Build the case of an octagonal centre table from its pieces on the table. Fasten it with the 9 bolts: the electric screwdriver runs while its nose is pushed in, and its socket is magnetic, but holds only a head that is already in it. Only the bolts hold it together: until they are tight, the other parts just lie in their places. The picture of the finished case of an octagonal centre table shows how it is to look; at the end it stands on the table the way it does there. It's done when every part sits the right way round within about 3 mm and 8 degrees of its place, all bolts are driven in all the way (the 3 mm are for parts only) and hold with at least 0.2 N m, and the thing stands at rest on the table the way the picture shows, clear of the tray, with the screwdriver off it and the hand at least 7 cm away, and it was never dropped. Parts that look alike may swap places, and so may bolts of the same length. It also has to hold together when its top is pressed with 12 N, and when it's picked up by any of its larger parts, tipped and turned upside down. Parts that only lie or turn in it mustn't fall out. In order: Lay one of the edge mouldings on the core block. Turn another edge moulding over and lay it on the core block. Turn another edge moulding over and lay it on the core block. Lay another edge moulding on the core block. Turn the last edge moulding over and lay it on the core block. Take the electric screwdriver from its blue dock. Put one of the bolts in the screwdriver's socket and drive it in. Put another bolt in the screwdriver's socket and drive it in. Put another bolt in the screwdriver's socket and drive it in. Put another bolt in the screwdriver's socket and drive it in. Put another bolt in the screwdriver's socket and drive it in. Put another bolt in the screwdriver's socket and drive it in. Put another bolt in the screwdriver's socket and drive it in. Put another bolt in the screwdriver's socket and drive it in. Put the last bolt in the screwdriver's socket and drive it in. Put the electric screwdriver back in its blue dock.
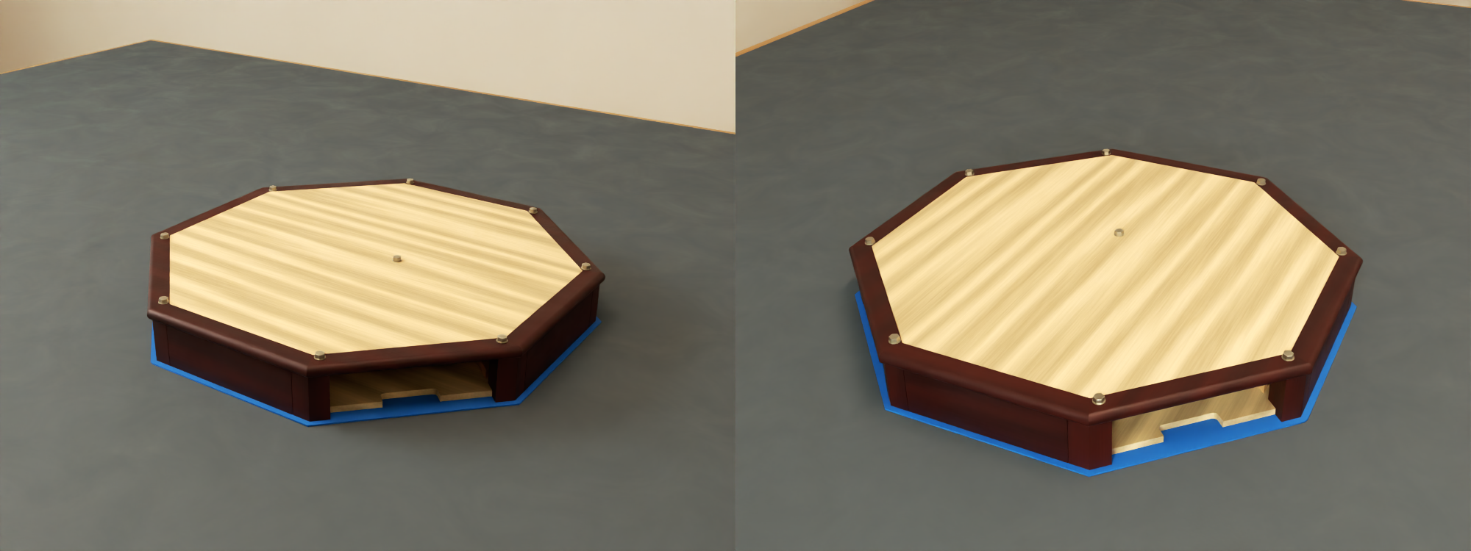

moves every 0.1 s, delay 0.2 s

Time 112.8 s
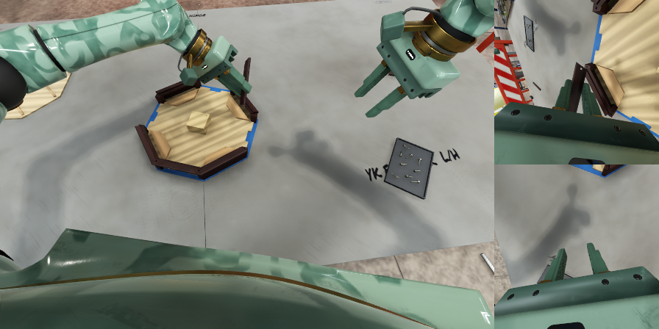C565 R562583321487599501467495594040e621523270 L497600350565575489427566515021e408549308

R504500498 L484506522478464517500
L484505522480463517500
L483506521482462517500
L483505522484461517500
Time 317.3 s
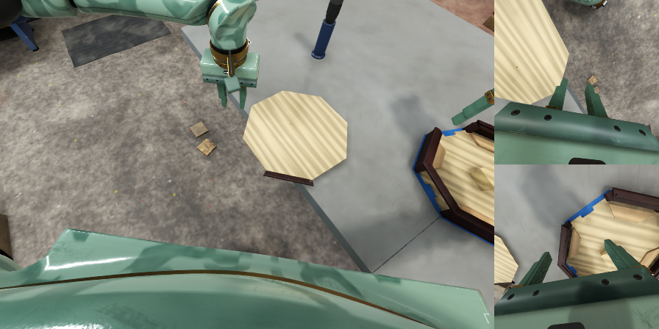C565 R631598320491600502598509483100e632548247 L491601338499600500401499514034e425527315

hold
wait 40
R499500500500501500460 L500500499500499500500
R493501502499506500460 L501500498500494500500
R486503506498513501460 L502501496501486499500
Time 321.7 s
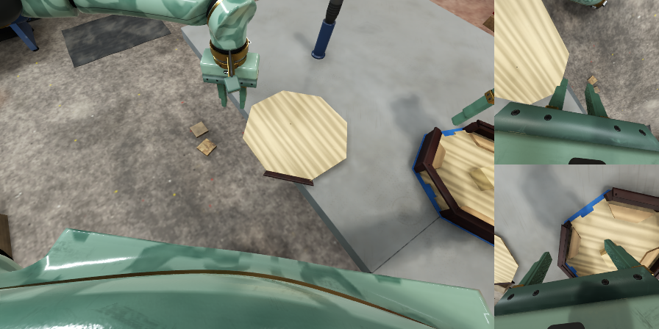C565 R631599320491600502598509483100e632548247 L491601338499600500401499513034e425527315

R475505511497524501474 L503503494501476498500
R466507514495534501500 L505504493501466498500
R458509517494540501500 L506505492500459497500
R455510519493543501500 L506505491500456497500
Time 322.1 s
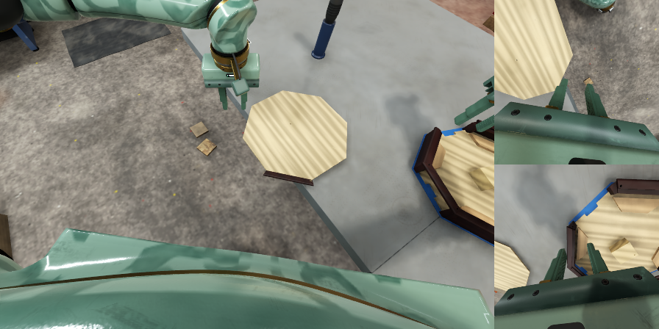C565 R623600324490600500590509457034e630549252 L492602336501600501401501487034e424529315

R455510519493544501500 L505506490500456497500
R457509519493543501500 L506506490500457497500
R456510519493543500500 L506505490500456496500
R454511519492544500500 L506505491500454496500
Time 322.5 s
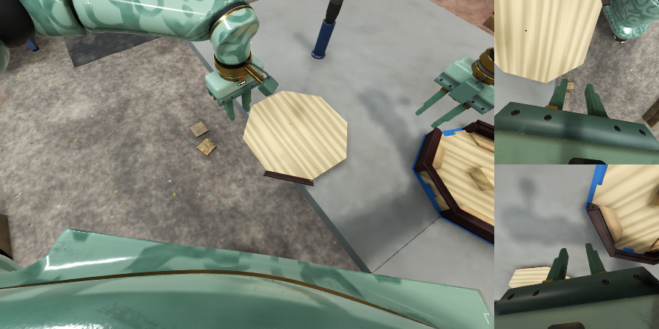C565 R605605332488599497547503412034e624551264 L495605333504600503429505430034e423535315

R454511519491545499500 L506506491499454496500
R455510519491546499500 L507506490498454495500
R456509520492544498500 L506505490498456495500e498522497
R457509519492542498500 L506505490498457495500
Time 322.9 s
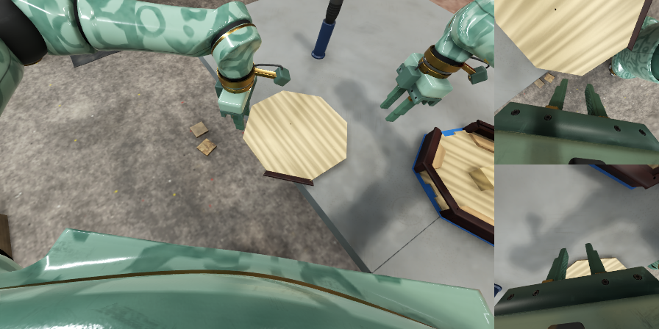C565 R585610340485599492483490402034e613552276 L497607329507600505488506401034e423542315

R459509518492539498500 L506505490497456495500
R463509516492536498500 L506505490497455495500
R473506512495526498500 L506506490496454495500
R485503506497515499500 L507506490496454494500
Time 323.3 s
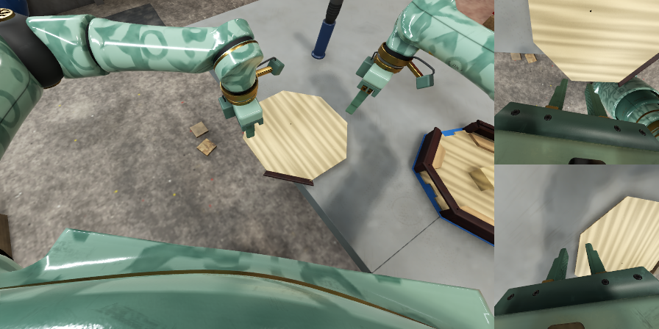C565 R567614348483598489430480431034e600552287 L500609325510599507552501414034e422551313

R494500502499507500500 L507505490496456494500
L506505490496458495500
R500499499 L506505491495457495500e503514496
L506505491495456494500e502507498
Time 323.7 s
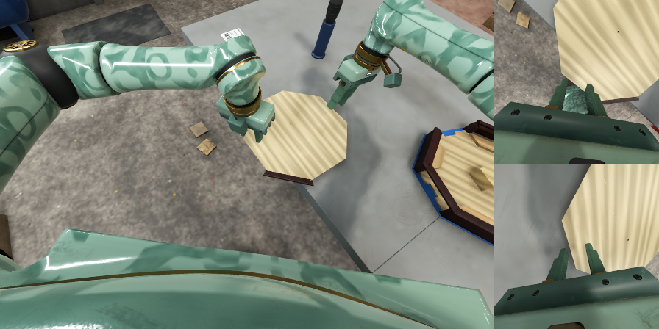C565 R561616351482598489417479448034e596552289 L503612321513599509593491465034e423560311

L506505491495458494500e502502500
L506505491495461494500e502504499
L504503492496469495500e501504499
L503502495497479496500e501500500
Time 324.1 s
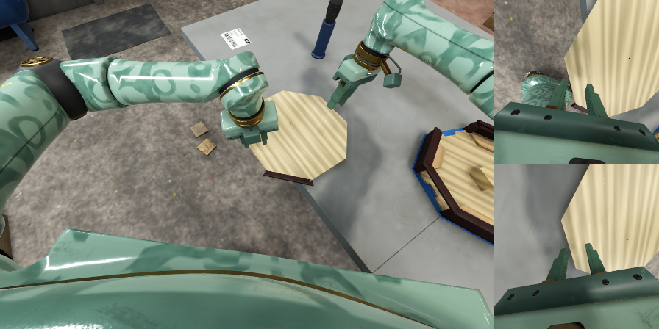C565 R561616351482598489417479448034e596552289 L505614317516598510595482527034e424562310

L501501498498489498500
L500500499
hold
hold
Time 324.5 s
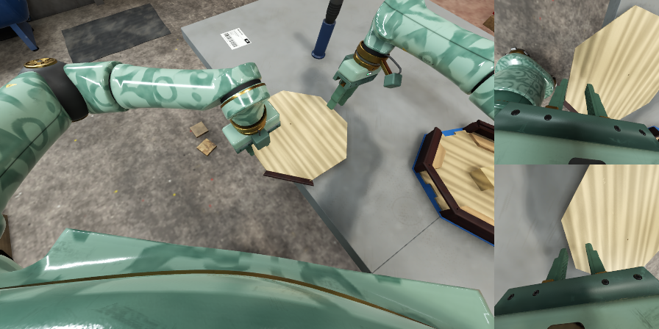C565 R561615351482598489417479448034e596552289 L506615316517598511583479552034e424562310

hold
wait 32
R500502500 L500502499
R500506499 L501506499
R500510499 L501509500
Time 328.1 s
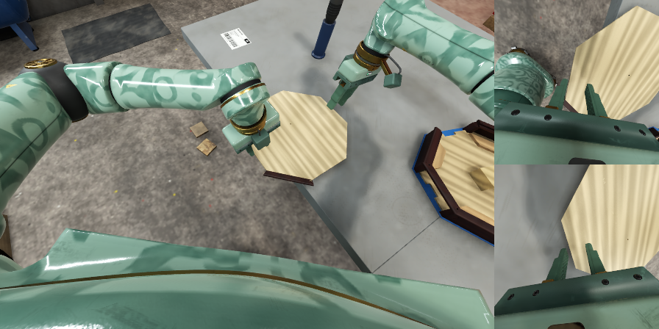C565 R561616351482598489417479448034e596552289 L506616315517598511583479552034e424562310

R501513499 L501511500
R501511499 L500510499
R500508499 L500508499
R500506500 L499505500
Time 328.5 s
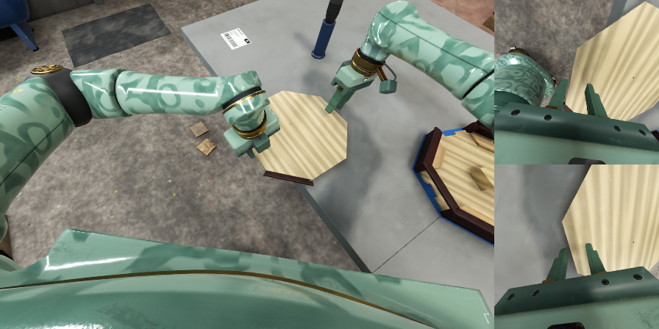C565 R561621350482598489417479448034e595555289 L507620315517598511583480552034e425565309

R500504500 L500503500
hold
R499501499 L500500499
hold
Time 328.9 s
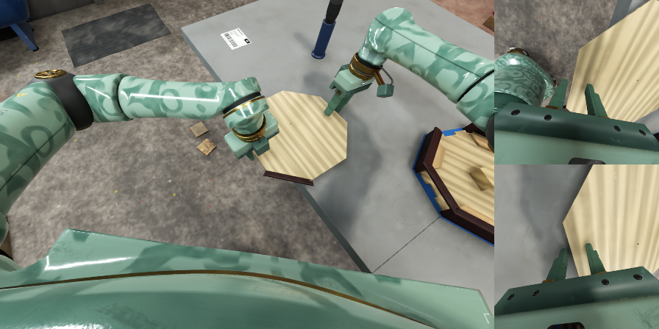C565 R562622351482598489417479448034e595556289 L507622315517598511583480552034e425566309

hold
R499501499500500500500
hold
hold
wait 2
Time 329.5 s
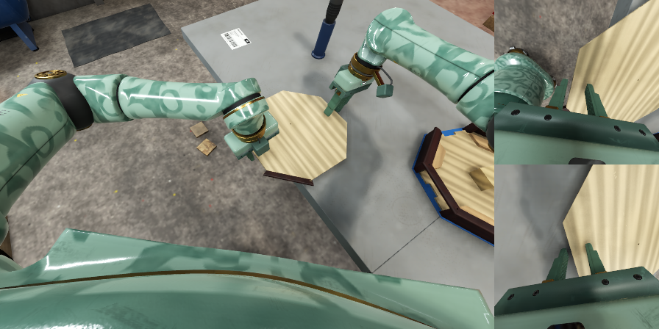C565 R562623351483598489417480448034e595556289 L506622315517598511583479552034e425566308

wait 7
L500499501
R498500498 L501499501
R496500497 L503500502
R496500497 L504500502
R496500497500500500500 L503499502
R496500497 L503499502
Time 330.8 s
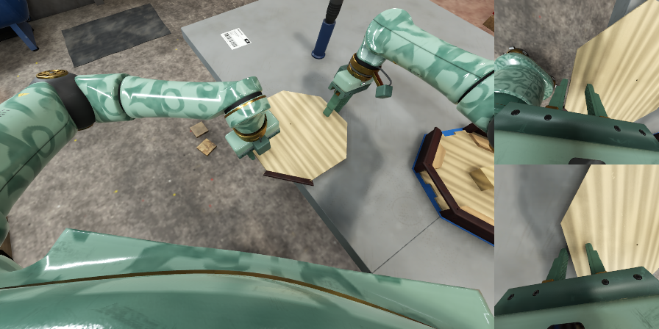C565 R560622350483598489417479448034e595556289 L507622316517598511583480552034e426566309

R496499497 L504500502
R495499497e501497501 L505499502
R494499497 L505498502e505495503
R494497497 L505496503501500499500
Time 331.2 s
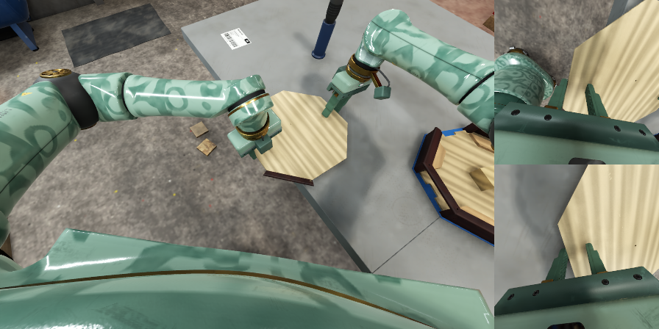C565 R560622349484598490417481448036e596555289 L508622317516598510583481552035e427566309

R493494497 L504493503e502491504
R493489497 L504488502
R493483497 L504482502
R493476497 L504475503
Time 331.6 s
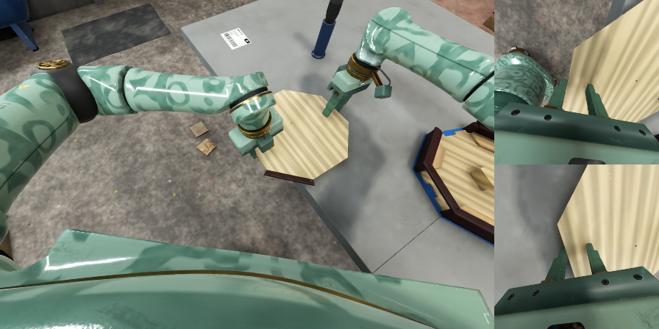C565 R560620349484598490417482448036e597554288 L508620316515598510583482552036e428562311

R494471497 L504469503
R494472497 L504470503
R494478497 L504478502
R494487497 L504487503
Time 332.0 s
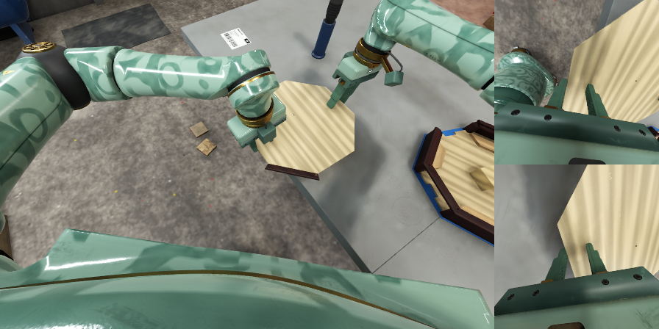C565 R560610349485598490417482448036e599548289 L508609316515598510583482552036e428556313

R493494497 L504493503
hold
hold
hold
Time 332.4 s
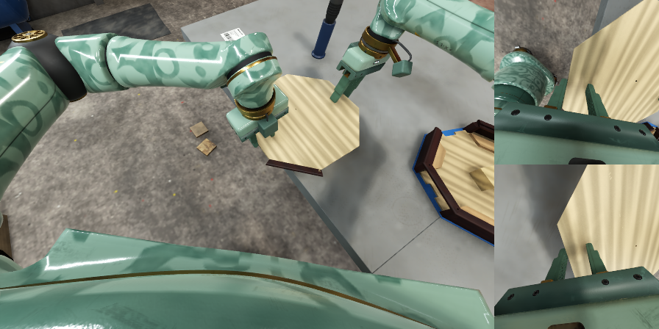C565 R560606349485598490417482448036e599547289 L508606316515598509583482552036e428554313

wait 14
B500500498
B502501494
B504503488
B506504481
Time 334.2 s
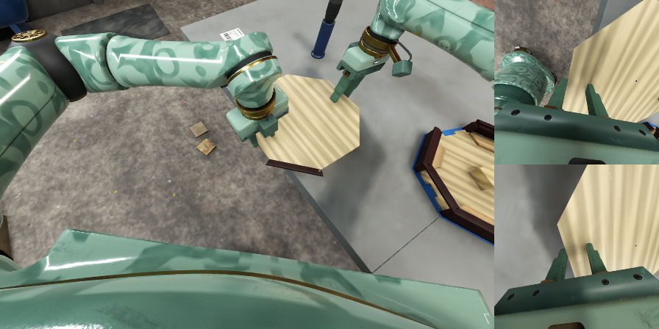C565 R560606349485598490417482448036e599547289 L508606317515598509583482552036e428554314

B508505473
R494499497 B509506467
B511507461
B513508455
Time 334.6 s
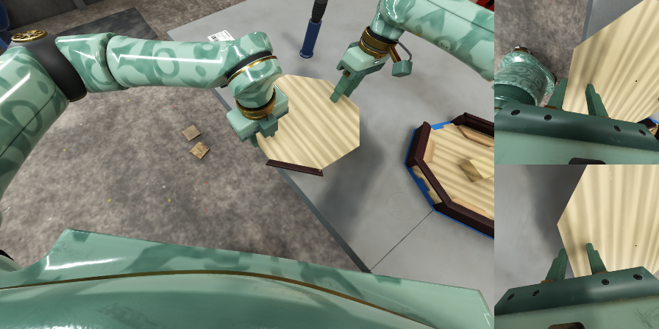C565 R560606349485598490417482448036e599547289 L508606316515598509583482552036e427554312

B515510449
B517511444
B518511439
B520511435
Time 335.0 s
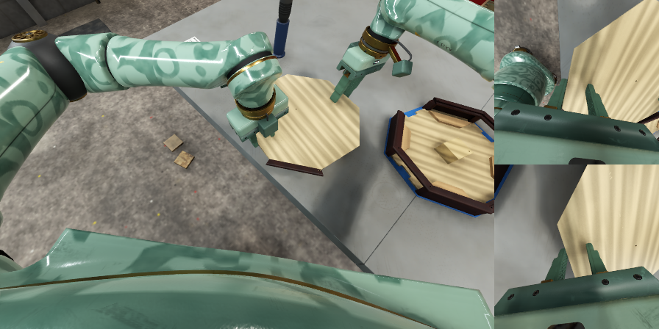C565 R560606349484598490417482448036e598547290 L508606316515598509583482552036e426554311

B521512431
B521513428
B522513425
B523514423
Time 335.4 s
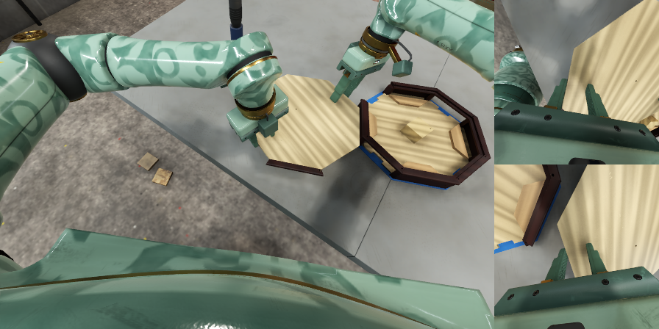C565 R560607349484598490417482448036e598546290 L509606316515598509583482552036e425554310

B524514422
B524514421
B524514420
L504498502 B524514420
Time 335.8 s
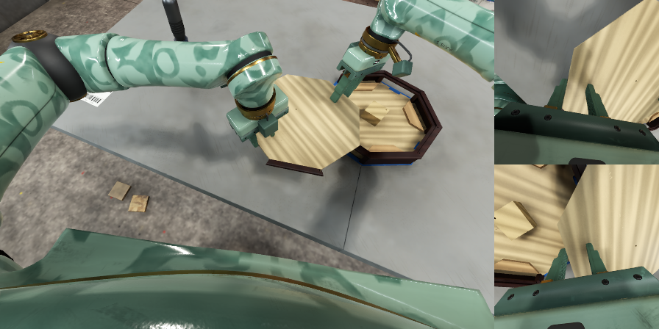C565 R560606349484598490417482448036e600547288 L509606316515598509583482552036e428554313

B524514422
B523513423
B522513425
B521513428
